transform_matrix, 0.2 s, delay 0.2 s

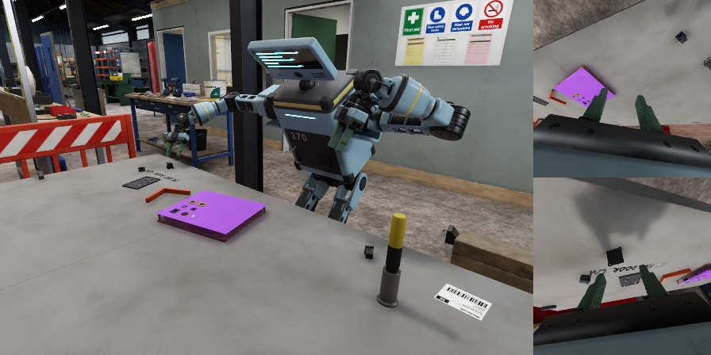R 432 -669 77, 56 32 -76, -44 90 5, 59. L 422 359 293, 36 -22 -91, 52 86 0, 49. Base. Camera 1261 911 523, -66 -68 -32, -72 70 0
right matrix: -0.703 -0.440 0.559 0.432 -0.306 0.897 0.320 -0.669 -0.642 0.054 -0.765 0.077; gripper: 0.059
left matrix: -0.778 0.517 0.357 0.422 0.469 0.856 -0.218 0.359 -0.418 -0.002 -0.908 0.293; gripper: 0.049
base: 0.000 0.000 0.000

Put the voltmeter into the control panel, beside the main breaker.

right matrix: -0.727 -0.460 0.510 0.438 -0.342 0.887 0.311 -0.670 -0.595 0.052 -0.802 0.074
